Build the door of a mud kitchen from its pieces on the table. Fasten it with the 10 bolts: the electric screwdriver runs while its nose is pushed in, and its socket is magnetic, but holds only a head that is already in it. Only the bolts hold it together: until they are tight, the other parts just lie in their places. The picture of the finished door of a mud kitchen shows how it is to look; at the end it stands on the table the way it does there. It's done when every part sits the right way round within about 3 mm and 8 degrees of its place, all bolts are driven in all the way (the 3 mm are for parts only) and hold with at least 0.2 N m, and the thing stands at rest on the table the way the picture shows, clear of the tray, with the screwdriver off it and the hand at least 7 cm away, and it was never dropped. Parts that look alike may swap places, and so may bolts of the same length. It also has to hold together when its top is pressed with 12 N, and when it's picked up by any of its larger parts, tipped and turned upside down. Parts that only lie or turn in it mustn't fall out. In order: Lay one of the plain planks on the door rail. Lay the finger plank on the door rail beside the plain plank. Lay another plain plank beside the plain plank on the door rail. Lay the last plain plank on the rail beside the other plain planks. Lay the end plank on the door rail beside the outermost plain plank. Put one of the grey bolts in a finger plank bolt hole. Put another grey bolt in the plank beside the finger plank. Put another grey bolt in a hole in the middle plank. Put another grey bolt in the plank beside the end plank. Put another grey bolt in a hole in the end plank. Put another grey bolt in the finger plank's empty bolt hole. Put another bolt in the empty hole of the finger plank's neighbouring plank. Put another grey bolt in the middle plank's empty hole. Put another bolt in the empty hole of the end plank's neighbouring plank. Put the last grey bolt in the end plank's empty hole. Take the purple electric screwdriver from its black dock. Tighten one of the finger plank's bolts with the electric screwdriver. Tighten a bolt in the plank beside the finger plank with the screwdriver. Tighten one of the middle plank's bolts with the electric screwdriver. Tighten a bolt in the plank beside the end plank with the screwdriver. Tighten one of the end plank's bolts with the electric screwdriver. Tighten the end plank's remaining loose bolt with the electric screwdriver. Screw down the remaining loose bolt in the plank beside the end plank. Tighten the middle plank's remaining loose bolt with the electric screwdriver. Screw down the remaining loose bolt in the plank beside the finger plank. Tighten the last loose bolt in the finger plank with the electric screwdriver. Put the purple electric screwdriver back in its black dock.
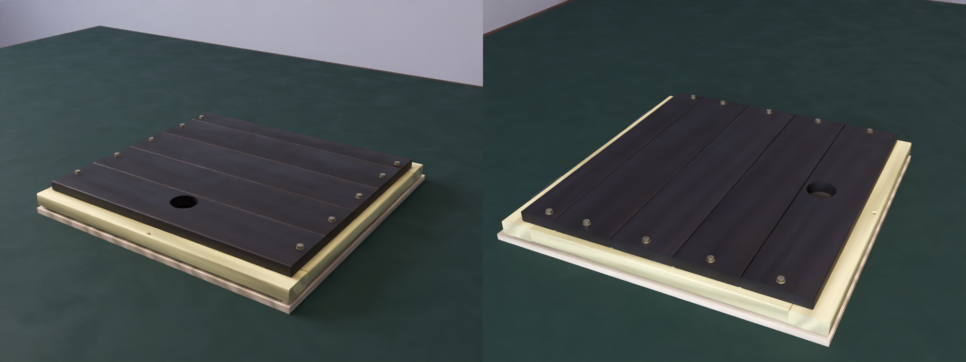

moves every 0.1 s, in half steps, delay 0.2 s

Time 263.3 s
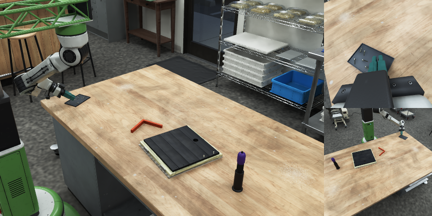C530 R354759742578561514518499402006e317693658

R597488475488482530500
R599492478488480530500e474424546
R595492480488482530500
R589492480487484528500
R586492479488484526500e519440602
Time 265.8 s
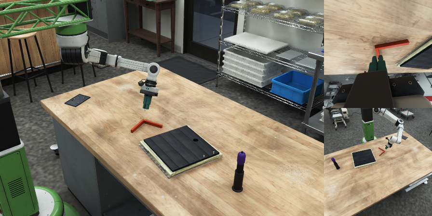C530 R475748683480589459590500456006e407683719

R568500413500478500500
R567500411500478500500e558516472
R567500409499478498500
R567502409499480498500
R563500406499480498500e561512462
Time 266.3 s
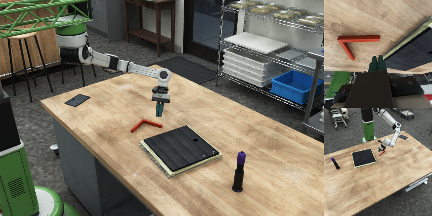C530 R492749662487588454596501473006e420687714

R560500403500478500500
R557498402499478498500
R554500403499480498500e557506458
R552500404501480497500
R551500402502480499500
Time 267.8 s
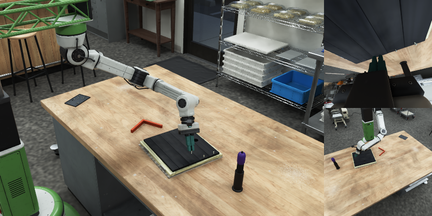C530 R532752587511588454597500525006e464690671

R502510499
hold
hold
hold
hold
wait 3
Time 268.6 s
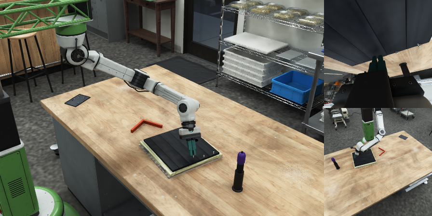C530 R533755585513588454597500526006e465692667

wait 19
R501502497
R502504493e507494495
R501504491
R501504491
R500508494
R500508496
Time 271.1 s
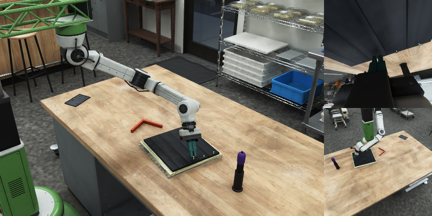C530 R533756584513588454597500526006e466691666

R501508497
R499506498
R499506498
hold
R500502500
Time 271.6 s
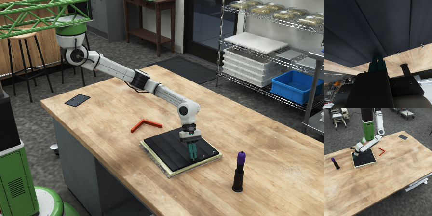C530 R534758583513588454597499526006e466692665

hold
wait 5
R500500500500500500515
R500500500500500500505
hold
hold
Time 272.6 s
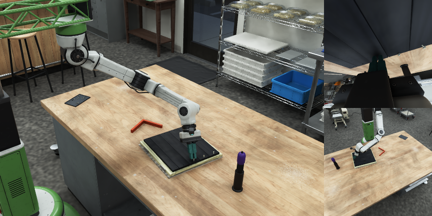C530 R534759583513588454597500526006e466692664

hold
hold
hold
hold
hold
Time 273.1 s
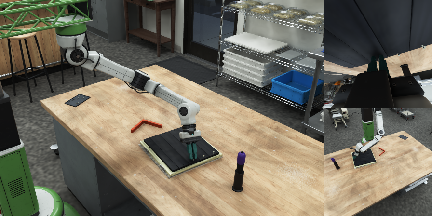C530 R534759583513588454597500526011e466692664

hold
hold
hold
hold
hold
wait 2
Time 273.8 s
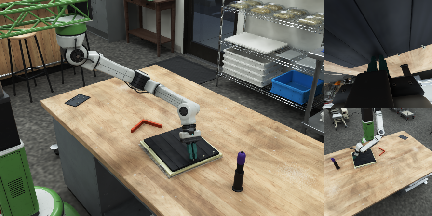C530 R534759583513588454597500526011e466692664

hold
hold
hold
hold
hold
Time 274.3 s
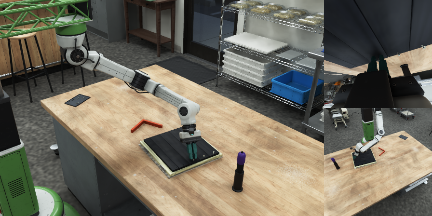C530 R534759583513588454597500526011e466692664

hold
hold
hold
hold
hold
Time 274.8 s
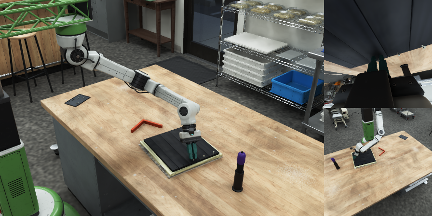C530 R534759583513588454597500526011e466692664

hold
hold
hold
hold
hold
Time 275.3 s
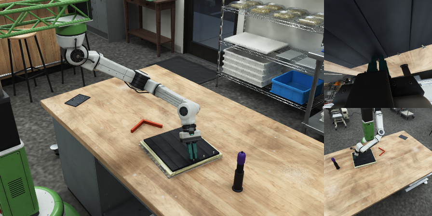C530 R534759583513588454597500526011e466692664

hold
hold
hold
hold
hold
hold
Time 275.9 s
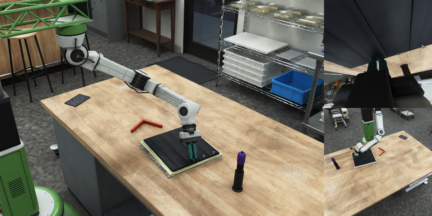C530 R534759583513588454597500526011e466692664

hold
hold
hold
hold
hold
hold
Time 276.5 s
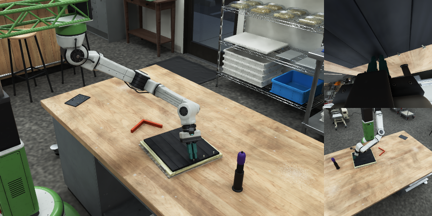C530 R534759583513588454597500526011e466692664

hold
hold
hold
hold
hold
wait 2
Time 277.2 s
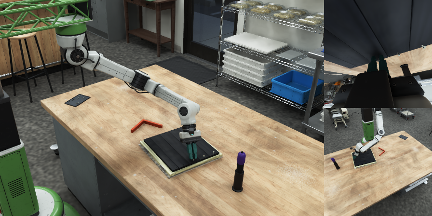C530 R534759583513588454597500526011e466692664

hold
hold
hold
hold
hold
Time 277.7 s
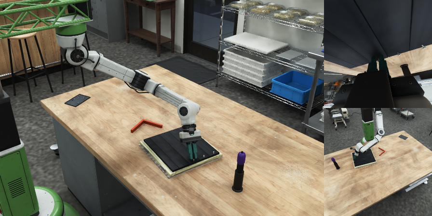C530 R534759583513588454597500526011e466692664

hold
hold
hold
hold
hold
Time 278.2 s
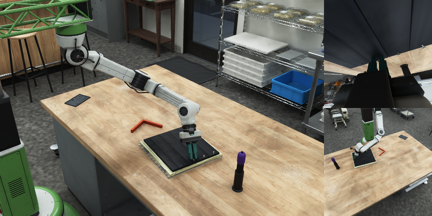C530 R534759583513588454597500526011e466692664

hold
hold
hold
hold
hold
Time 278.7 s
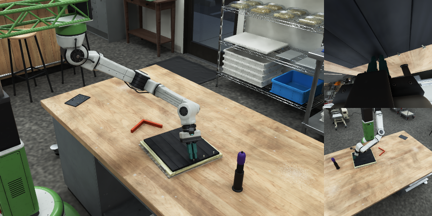C530 R534759583513588454597500526011e466692664

hold
hold
hold
hold
hold
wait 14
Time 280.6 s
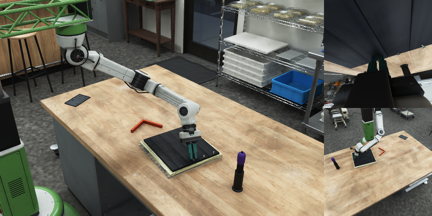C530 R534759583513588454597500526011e466692664

hold
hold
hold
hold
hold
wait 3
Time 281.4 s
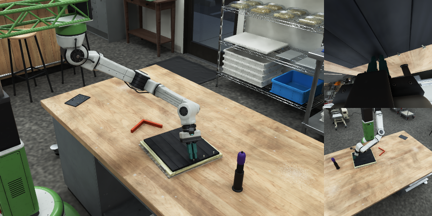C530 R534759583513588454597500526011e466692664

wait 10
R498498501
R498482505
R496460512503500501500
R486456542505500502500
R473470576507500502500e478484568
R466484602510500503500
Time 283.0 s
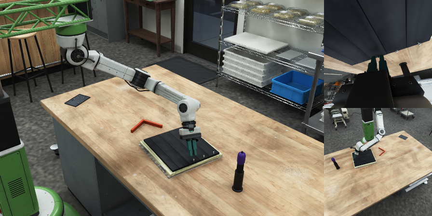C530 R533753585513588455597500526011e466691667

R464492609510500503500
R462496610510500505500e456492576
R462494610510500505500
R461494608510500505500e451484569
R459496607510500505500
